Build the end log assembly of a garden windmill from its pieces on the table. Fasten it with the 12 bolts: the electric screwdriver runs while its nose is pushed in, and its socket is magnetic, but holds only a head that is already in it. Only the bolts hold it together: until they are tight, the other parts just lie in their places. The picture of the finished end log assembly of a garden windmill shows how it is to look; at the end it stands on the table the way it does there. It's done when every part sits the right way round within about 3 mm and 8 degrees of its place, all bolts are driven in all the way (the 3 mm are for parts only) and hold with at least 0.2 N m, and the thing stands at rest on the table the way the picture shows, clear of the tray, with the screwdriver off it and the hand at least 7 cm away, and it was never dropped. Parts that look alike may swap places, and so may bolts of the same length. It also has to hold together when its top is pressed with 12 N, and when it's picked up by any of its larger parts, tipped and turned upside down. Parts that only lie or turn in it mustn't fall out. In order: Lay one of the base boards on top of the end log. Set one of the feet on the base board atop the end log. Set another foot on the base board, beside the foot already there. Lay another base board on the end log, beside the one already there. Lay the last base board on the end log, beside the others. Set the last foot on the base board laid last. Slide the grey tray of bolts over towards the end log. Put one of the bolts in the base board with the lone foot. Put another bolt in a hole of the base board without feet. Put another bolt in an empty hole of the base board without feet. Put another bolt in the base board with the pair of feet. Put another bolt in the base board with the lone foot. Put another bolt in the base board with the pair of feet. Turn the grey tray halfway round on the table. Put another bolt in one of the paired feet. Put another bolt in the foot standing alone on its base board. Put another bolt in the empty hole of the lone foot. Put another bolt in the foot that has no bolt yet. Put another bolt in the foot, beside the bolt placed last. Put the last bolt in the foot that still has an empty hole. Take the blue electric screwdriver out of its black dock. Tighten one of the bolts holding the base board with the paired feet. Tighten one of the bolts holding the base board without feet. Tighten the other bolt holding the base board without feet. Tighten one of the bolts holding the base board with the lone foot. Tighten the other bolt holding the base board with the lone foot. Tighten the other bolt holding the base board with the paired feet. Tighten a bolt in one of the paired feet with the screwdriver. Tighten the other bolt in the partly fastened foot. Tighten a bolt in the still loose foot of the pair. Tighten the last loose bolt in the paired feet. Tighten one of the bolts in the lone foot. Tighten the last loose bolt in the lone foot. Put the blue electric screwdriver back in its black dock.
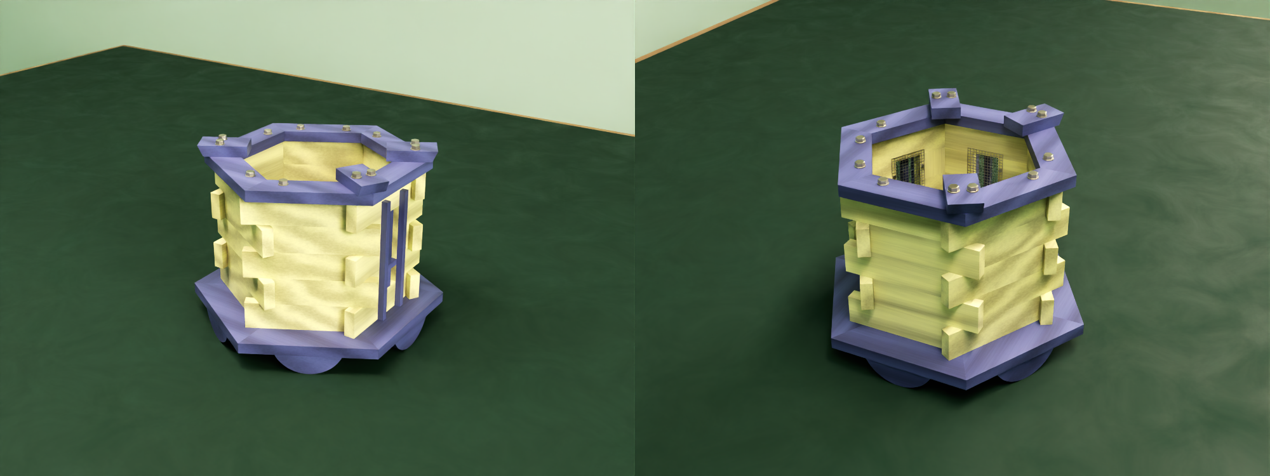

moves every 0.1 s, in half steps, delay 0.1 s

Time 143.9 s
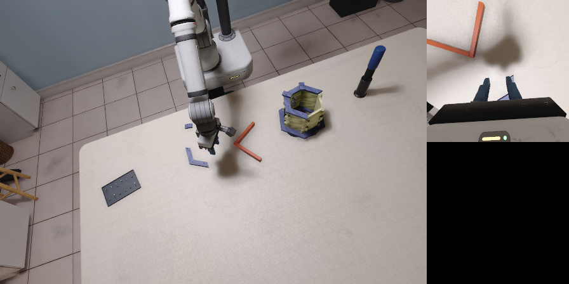C558 R461716371502600500470500405035e455596438

R411530472497492501500
R428528479499494502500
R447522486499496502500
R467518490499496502500
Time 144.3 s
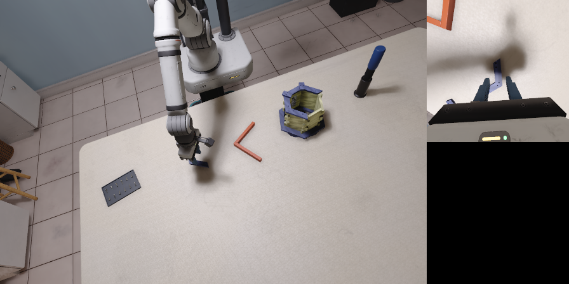C558 R445722366502600499475500403035e448600432

R484512496
R494506499
hold
hold
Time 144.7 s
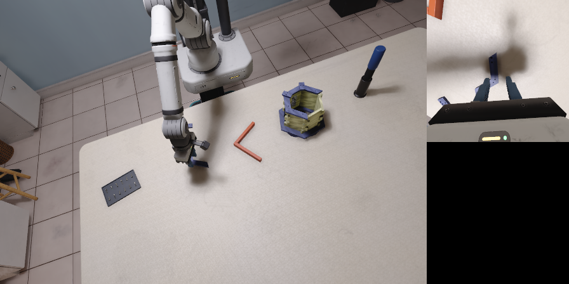C558 R443724366501600499476499403035e447601431

hold
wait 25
R500500500500500504500
R502502501501500512500
R505506503504502522500
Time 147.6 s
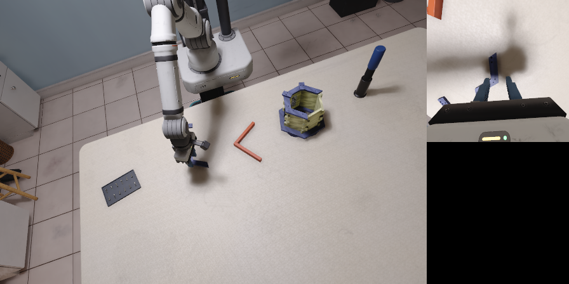C558 R443724366499600499476499403035e448601431

R506508505506502532500
R507508504509502543500
R509508505510502550500
R509510505508502554500
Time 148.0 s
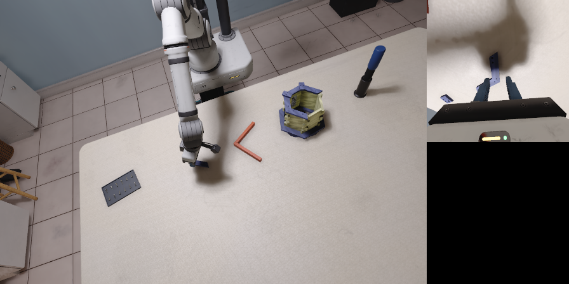C558 R445726367473596505475498403035e457605426

R509510505507502551500
R507510504506502541500
R506510501502502530500
R504508502502502519500
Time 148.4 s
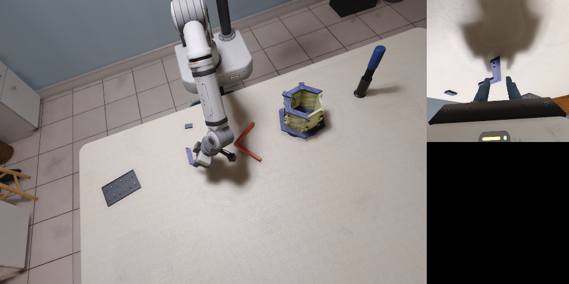C558 R447729367443582510475494403035e467613420

R502506501503500508500
hold
hold
R499500502
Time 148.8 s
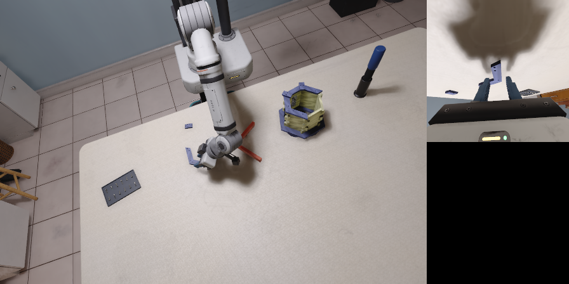C558 R447730368438578511475493403035e469615419

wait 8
R500502500
R500506500
R500510500
R500512500
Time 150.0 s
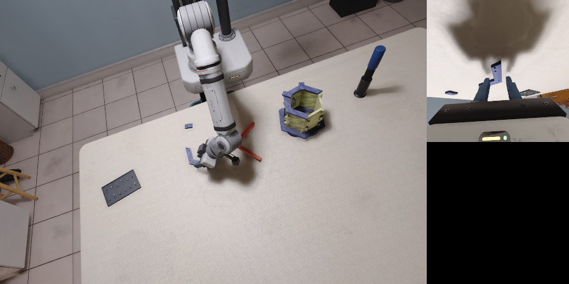C558 R447731368438578511475493403035e469615418

R500512500
R500510500
R499506502
hold
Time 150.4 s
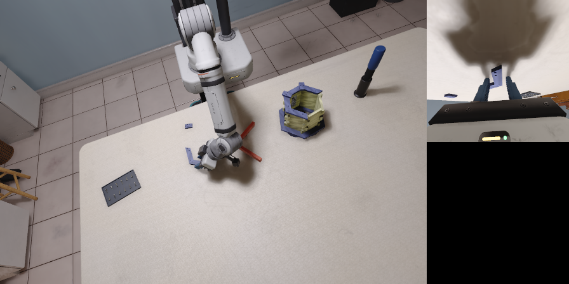C558 R447734367438578511475493403035e469617417

hold
R500500500499500502476
hold
hold
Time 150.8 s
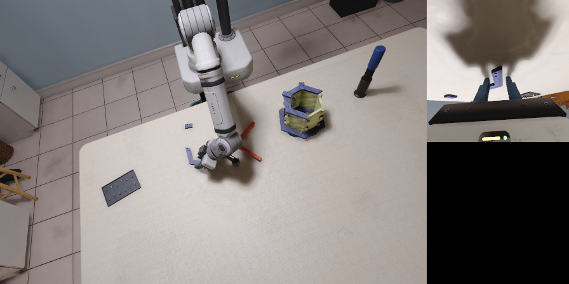C558 R447734368438577510475493403035e469617417

hold
hold
hold
hold
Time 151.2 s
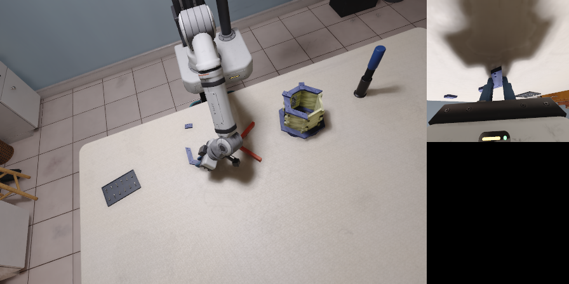C558 R447734368438577510475493403019e469617417

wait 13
R500498500
R498494499
R498490499
R500486500
R502480501502500496500
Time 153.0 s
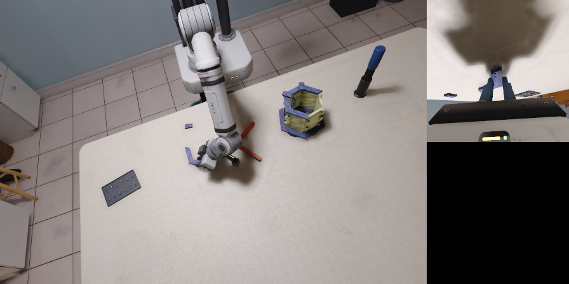C558 R447732367438578510475493403019e469616418

R504476502503500490500
R504478502506500483500
R507480504509500473500
R510484503513500462500
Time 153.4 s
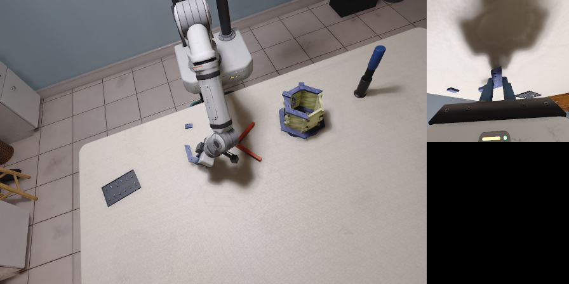C558 R448727368448584514475500403019e465611421

R513484505513500453500
R515484506516500447500
R516482504517500446500
R516484504516500443500
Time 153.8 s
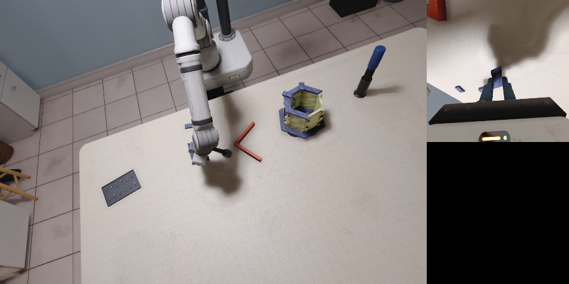C558 R451723369481595524479520404019e456608423

R518486505516500443500
R517488506518500444500
R517494506518498444500
R515500506518498444500
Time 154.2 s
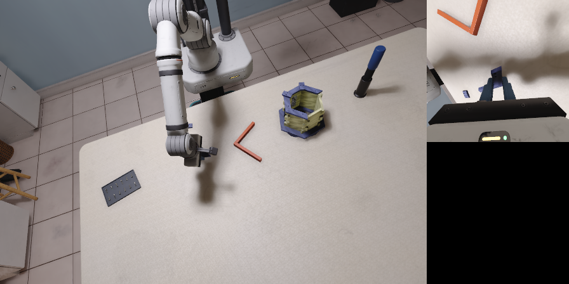C558 R454720370520591536492538408019e447611421

R515504506518500444500
R515508506518500444500
R515510506517500446500
R511510505513500453500
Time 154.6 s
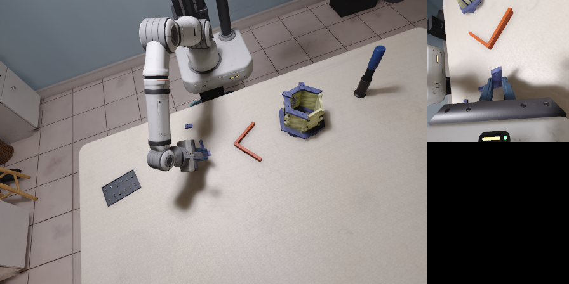C558 R456720371554571546511549413019e438622413

R509512505511500461500
R505514503509500473500
R504516502506500483500
R504512502503500490500
